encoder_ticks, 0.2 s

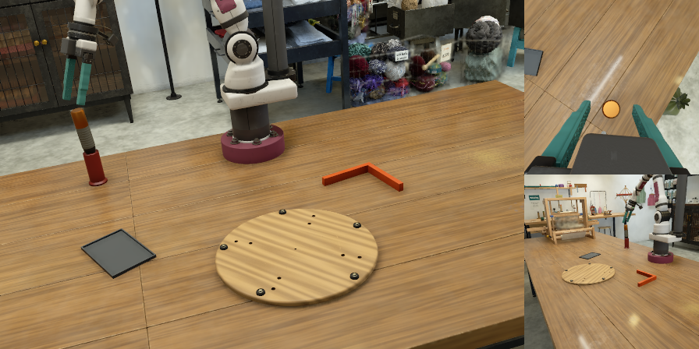R joints 97 11 111 8 47 -62, 4 -422 233, 19 -35 -92, -88 -48 0, 62. Camera 1395 -280 634, -88 19 -45, 25 96 -10
3154,2169,3316,2140,2587,1337,62

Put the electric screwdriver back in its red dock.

done
